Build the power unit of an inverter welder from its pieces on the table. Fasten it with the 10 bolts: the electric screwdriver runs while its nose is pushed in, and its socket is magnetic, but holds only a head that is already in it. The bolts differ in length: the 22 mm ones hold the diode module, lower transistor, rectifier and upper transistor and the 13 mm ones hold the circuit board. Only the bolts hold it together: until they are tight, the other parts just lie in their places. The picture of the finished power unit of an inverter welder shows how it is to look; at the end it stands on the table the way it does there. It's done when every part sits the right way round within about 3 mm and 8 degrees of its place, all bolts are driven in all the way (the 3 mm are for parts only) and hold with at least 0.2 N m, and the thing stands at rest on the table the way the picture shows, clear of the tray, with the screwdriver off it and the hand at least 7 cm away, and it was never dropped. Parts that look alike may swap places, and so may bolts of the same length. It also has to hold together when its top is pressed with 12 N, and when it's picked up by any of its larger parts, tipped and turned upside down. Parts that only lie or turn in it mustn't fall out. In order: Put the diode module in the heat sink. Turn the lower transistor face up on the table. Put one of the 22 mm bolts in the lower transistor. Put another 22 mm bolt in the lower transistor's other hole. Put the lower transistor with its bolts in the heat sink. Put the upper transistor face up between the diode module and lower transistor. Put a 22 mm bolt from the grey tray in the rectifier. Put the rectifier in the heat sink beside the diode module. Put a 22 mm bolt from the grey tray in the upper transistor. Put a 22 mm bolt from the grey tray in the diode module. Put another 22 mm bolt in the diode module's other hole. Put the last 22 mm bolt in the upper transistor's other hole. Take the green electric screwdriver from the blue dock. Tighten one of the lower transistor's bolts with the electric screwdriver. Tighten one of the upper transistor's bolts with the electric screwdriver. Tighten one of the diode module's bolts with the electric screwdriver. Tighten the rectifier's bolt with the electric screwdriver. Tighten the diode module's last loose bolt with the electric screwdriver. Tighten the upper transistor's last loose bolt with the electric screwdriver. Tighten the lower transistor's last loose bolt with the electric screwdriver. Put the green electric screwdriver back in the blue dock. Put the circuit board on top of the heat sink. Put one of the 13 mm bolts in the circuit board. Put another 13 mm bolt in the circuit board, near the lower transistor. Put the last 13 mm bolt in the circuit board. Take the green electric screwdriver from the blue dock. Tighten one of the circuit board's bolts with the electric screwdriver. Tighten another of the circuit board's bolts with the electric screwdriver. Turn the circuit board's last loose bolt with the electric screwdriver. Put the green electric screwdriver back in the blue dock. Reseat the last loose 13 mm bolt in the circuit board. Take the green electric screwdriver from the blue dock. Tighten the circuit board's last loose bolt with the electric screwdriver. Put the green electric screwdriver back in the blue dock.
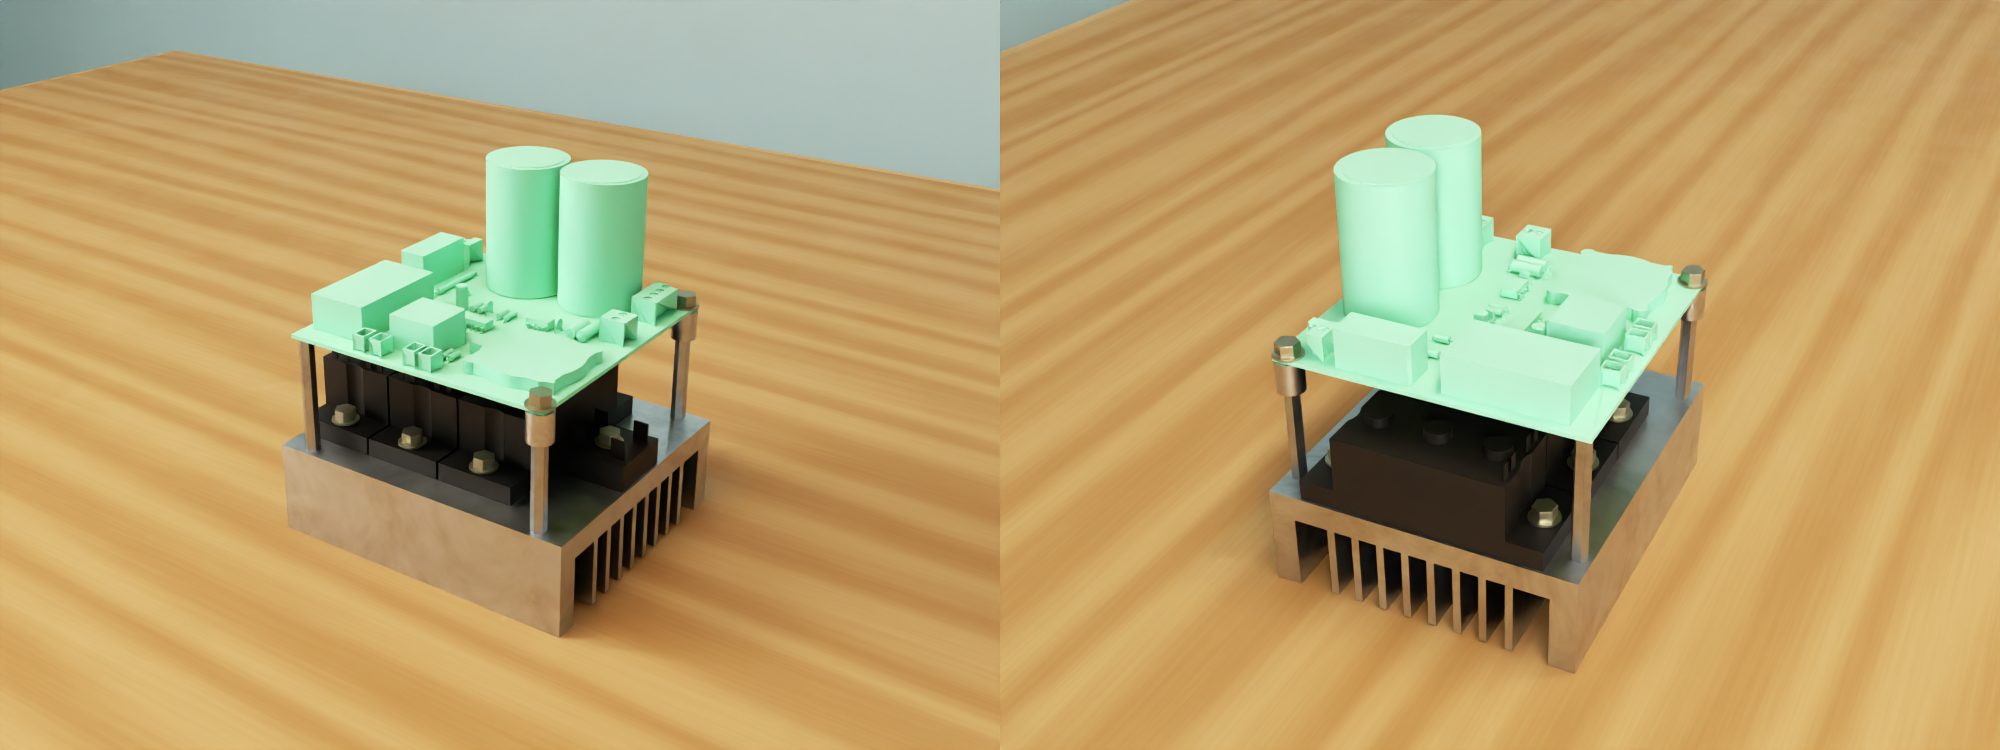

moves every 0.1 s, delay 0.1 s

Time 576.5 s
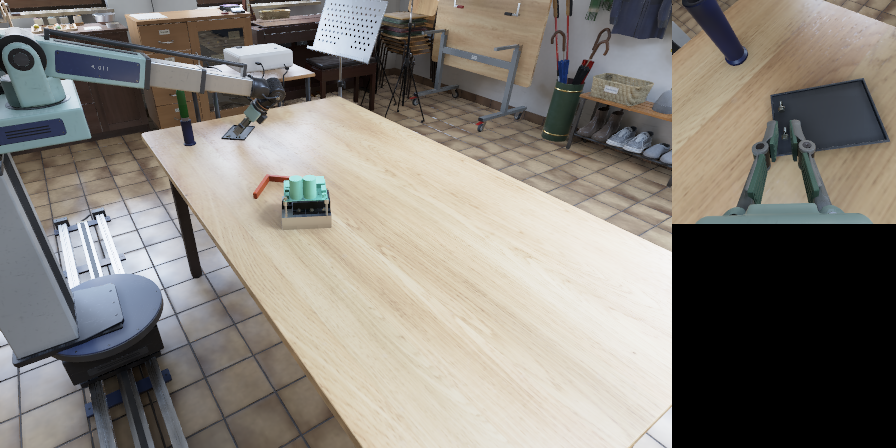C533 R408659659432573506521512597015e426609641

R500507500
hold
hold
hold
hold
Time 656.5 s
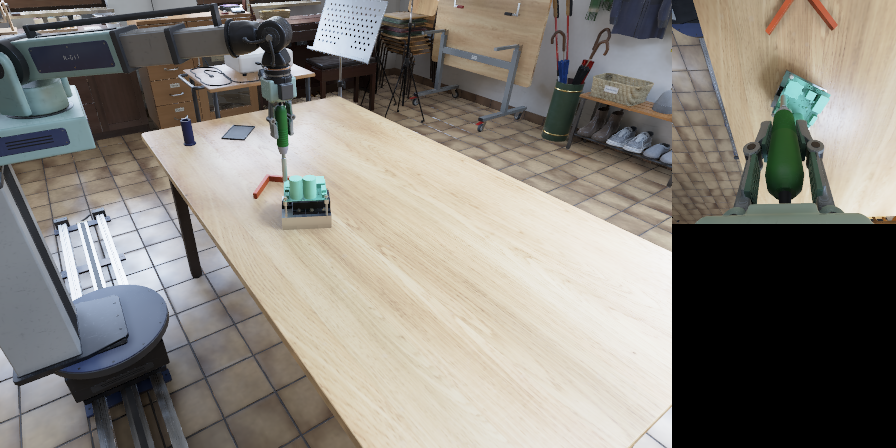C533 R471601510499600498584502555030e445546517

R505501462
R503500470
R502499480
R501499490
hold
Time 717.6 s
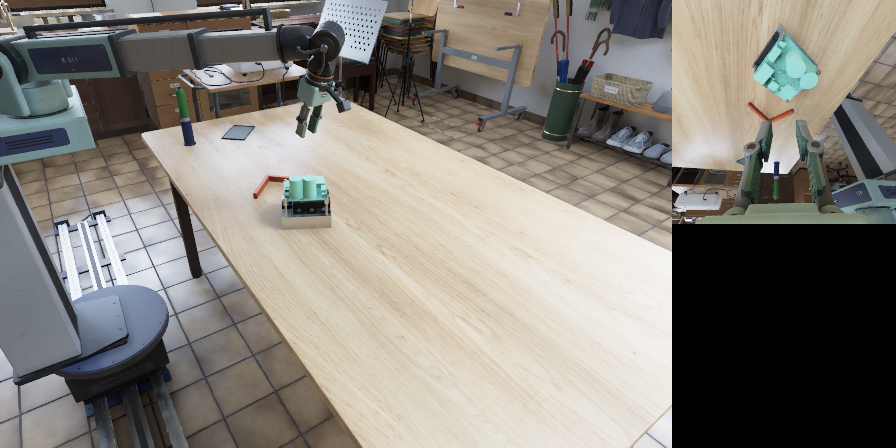C533 R486601512477594523432502427030e477548504

R525550473509510509500
R524551475509508508500
R524551479509506508500
R519548485507504505500
R511543491
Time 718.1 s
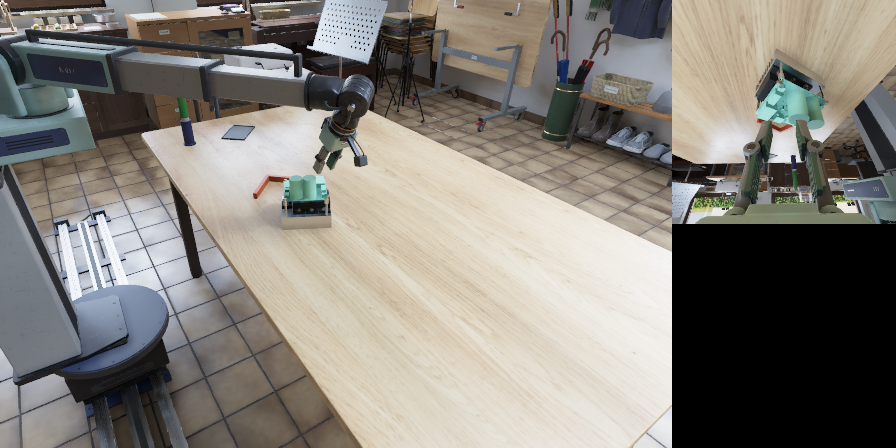C533 R497621501470587539422501438030e492570485

R503535497502501501500
R499528500
R499518501
hold
R500503500
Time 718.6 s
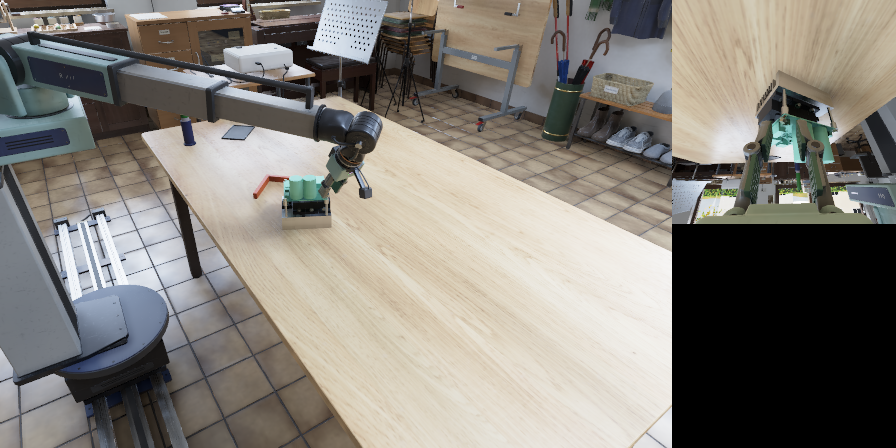C533 R500635499468584543421501439030e496584481

hold
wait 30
R500501500500500500487
R500502500500501499500
R500504500
R500506500
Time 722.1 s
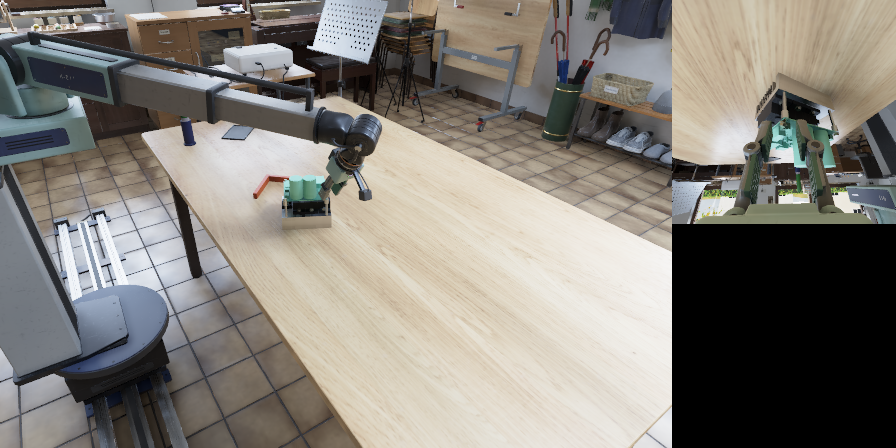C533 R500636499469585543421501439027e496585481

R500506500
R500507500
R500506500
R500506500
R500506500
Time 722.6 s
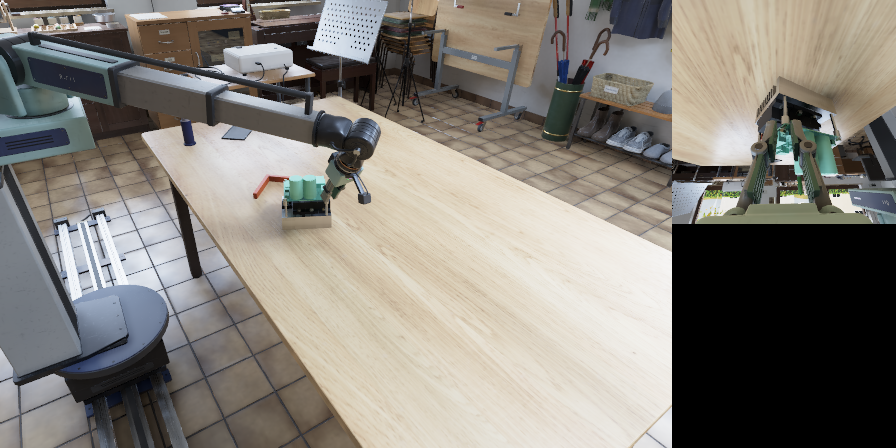C533 R500639499469585543420502440017e495587481

hold
hold
hold
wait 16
R500500500498500499503
hold
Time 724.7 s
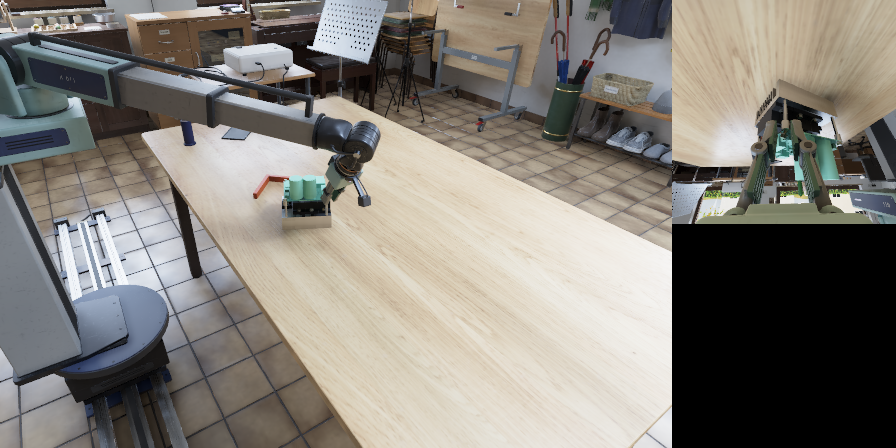C533 R500640499469585543420502440017e495588481

hold
R500500500500500500496
R500500500500500500488
hold
hold
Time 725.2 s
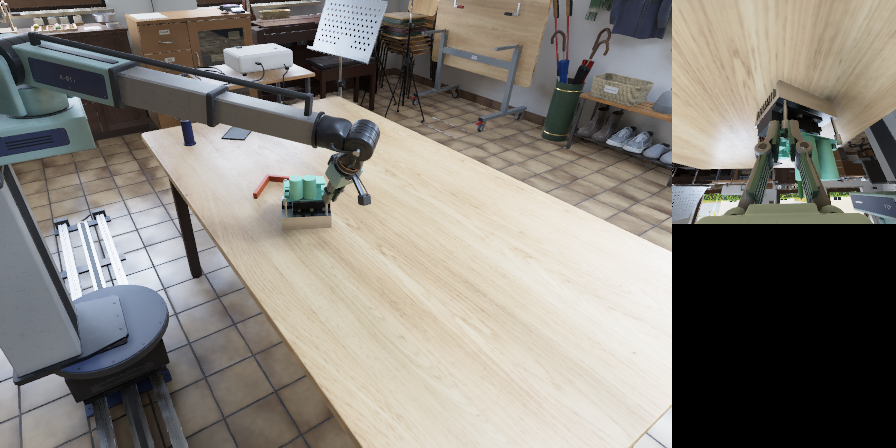C533 R500640499470586542420502440010e495588482

hold
R500500500500500500496
R501500500500500500504
hold
R500500500
hold
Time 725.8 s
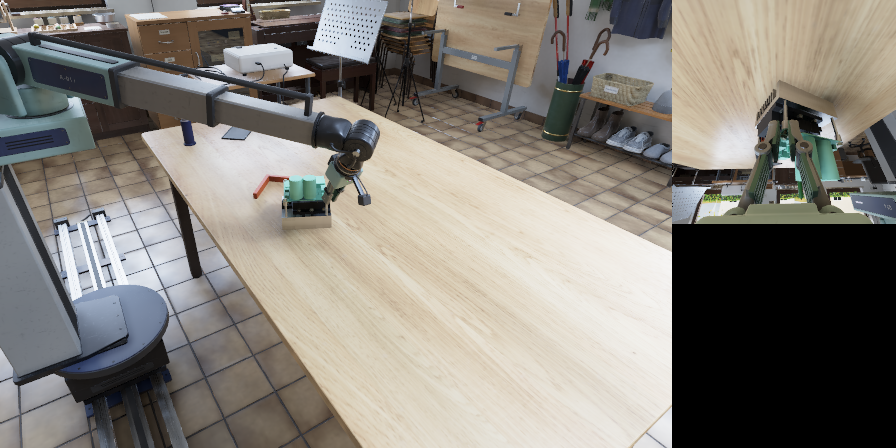C533 R500640498470586542420502440010e495588482

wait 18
R500500500500500500514
R500500500500500500504
hold
hold
hold
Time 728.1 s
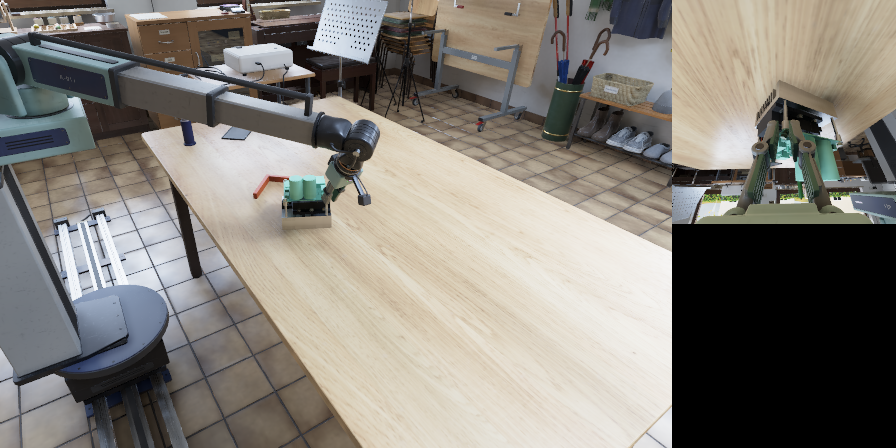C533 R500640499470586542420501440014e495588482

hold
hold
hold
hold
hold
hold
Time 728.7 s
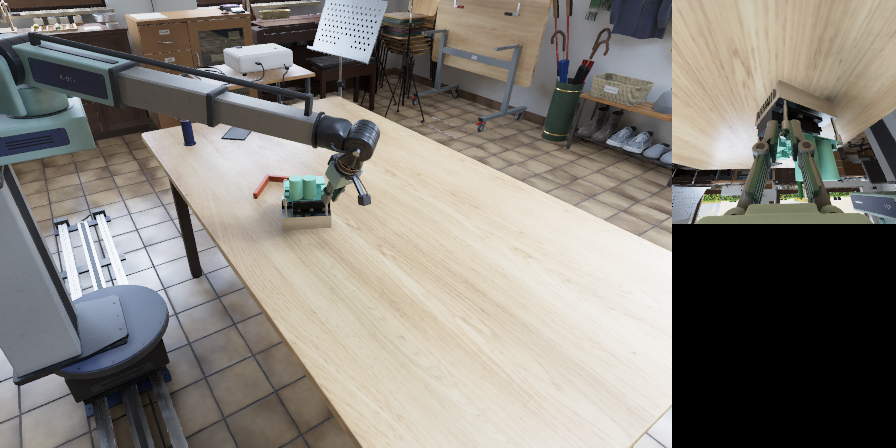C533 R500640499470586542420501440014e495588482

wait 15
R500500500501500501500
R500500499502500501500
R500501499503500502500
R500501499503500502500
R500501499503500502500
R500501500503500502500
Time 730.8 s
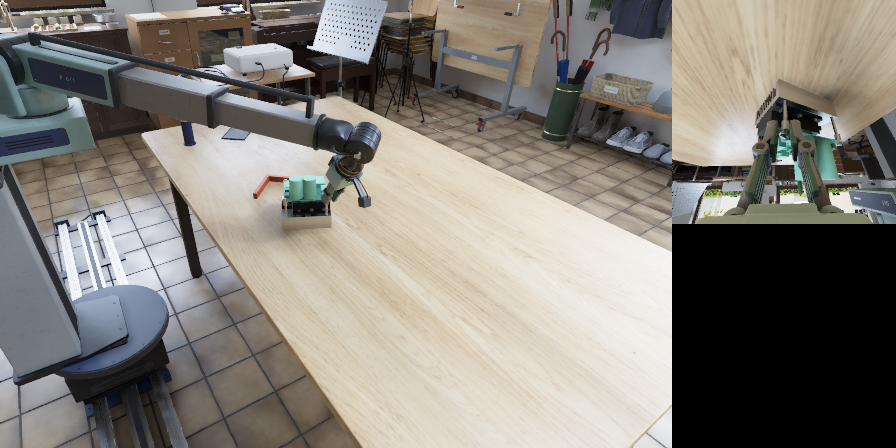C533 R500640498469584544420502440014e496589480

R500500500503500502500
R501500500503500501500
hold
hold
hold
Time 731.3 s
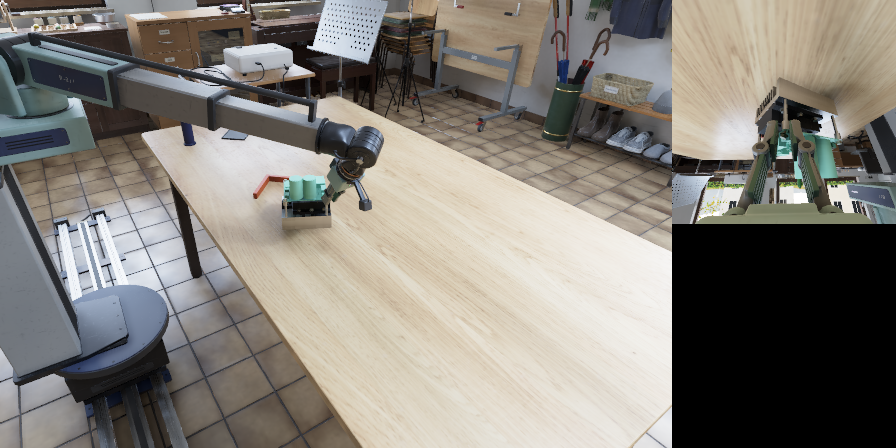C533 R500640498467582547420503440014e497590478

R500500500500500500494
hold
hold
R500500500500500500497
hold
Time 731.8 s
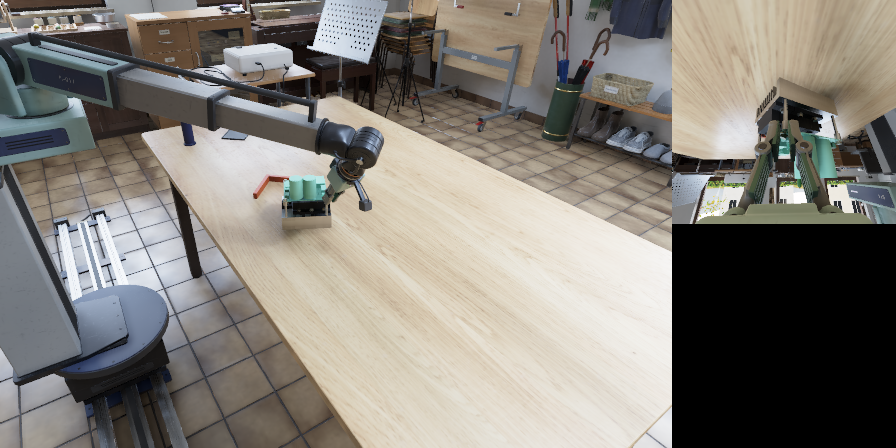C533 R500640498467581548420503440010e497590478

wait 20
R500500500500500498500
R500500500500501496500
R500500500500501495500
R500500500500500495500
R500500501500500495500
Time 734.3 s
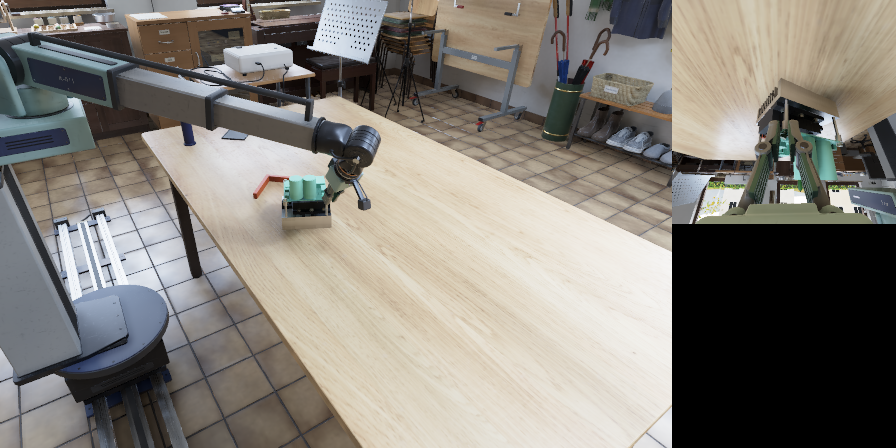C533 R500640498471583548420506440010e495590478

R500500501501500494500
R500500501501500494500
R500500501501500494500
R500500501500501494500
R501500501500501495500
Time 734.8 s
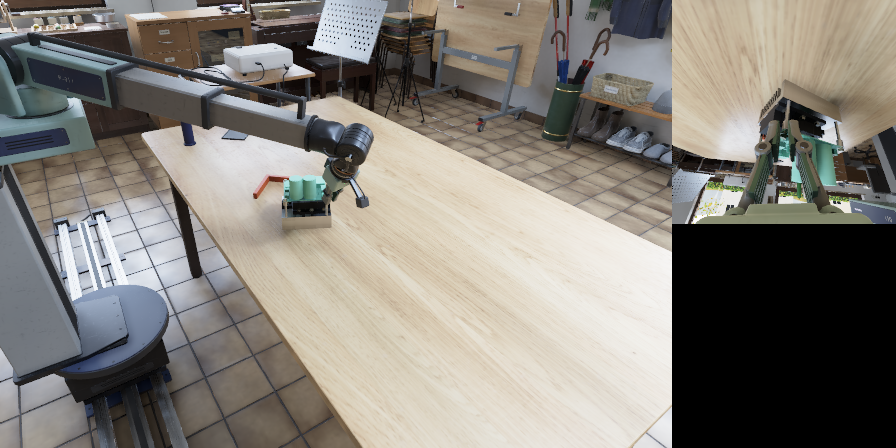C533 R499640498477585548421513440010e491589478

hold
R501500501
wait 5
R500501500
hold
R501502500
hold
R502502500
R502501501
hold
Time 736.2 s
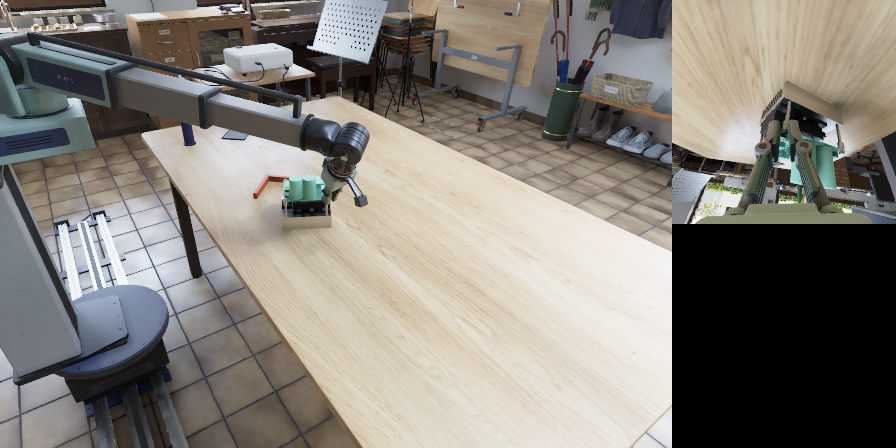C533 R499640498481585549421516441010e489588478

R502501502
R501501502
hold
R500501501
hold
R500501500
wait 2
R501502501
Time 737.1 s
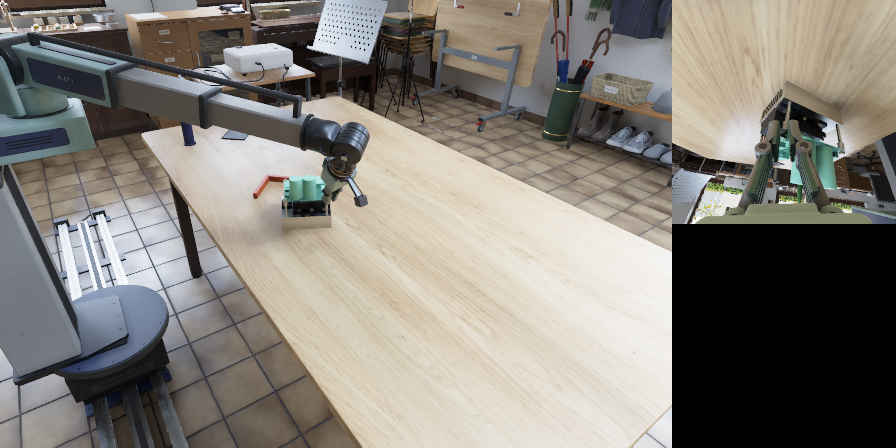C533 R499640498481585549421516441010e489588478

R501501501
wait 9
R501500501
hold
hold
R501500501500500499505
hold
hold
hold
hold
